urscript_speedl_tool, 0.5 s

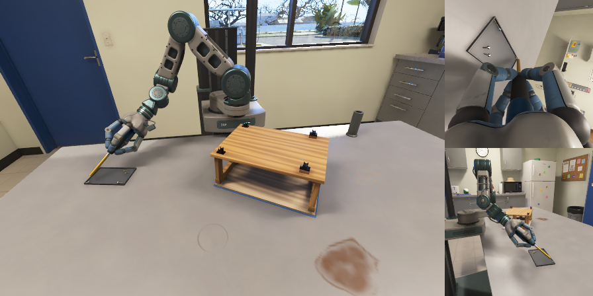R -413 359 635, -58 52 -63, -77 -61 20, 17, tips 0 -18 155, 18 0 155, 0 18 155, -18 0 155. Base. Camera 448, -2 51 86, 100 4 0

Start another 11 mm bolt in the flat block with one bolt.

speedl(in_tool([0.066, 0.095, 0.013, 0.55, -0.52, 0.00]), a=5)
rq_move(252)
set_thumb([0.000, 0.000, 0.000])
set_index([0.000, 0.000, 0.000])
set_middle([0.000, 0.000, 0.000])
set_ring([0.000, 0.000, 0.000])
set_base([0.000, 0.000, 0.000])
